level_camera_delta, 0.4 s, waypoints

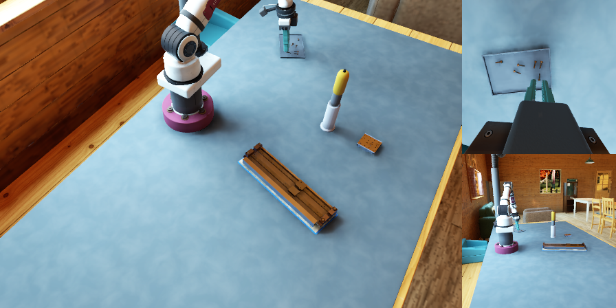R 215 915 1217, 13 99 -3, -23 0 -97, 12. Camera 946, 0 80 61, 100 0 0

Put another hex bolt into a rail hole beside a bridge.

R500515499500500499500
